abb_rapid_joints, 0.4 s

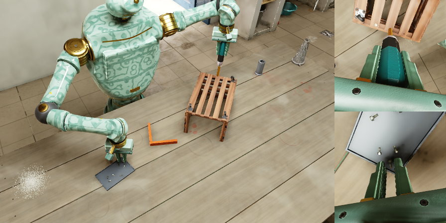R joints 78 48 -76 100 -141 107 52, 516 -253 30, 0 0 -100, -59 -81 0, 14. L joints 147 77 -106 119 -122 139 -55, 393 374 299, 0 0 -100, -71 -70 0, 29. Torso joints 228. Base. Camera 1195 -448 1038, -59 37 -72, 53 85 1
T_ROB_R: MoveAbsJ [78.1,48.2,-75.7,100.3,-141.2,107.2,52.3], vmax, fine, tool0;
T_ROB_R: g_MoveTo 14.2;
T_ROB_L: MoveAbsJ [146.7,77.2,-106.4,118.5,-122.0,138.7,-54.8], vmax, fine, tool0;
T_ROB_L: g_MoveTo 29.2;
Set_torso [227.9];
Set_base [0.0,0.0,0.0];

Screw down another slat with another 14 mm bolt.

T_ROB_R: MoveAbsJ [78.2,48.1,-75.8,100.2,-141.2,107.2,52.3], vmax, fine, tool0;
T_ROB_L: MoveAbsJ [146.1,77.2,-106.5,118.5,-121.7,138.1,-54.4], vmax, fine, tool0;
T_ROB_L: g_MoveTo 0.1;
Set_base [0.0,-0.1,0.0];
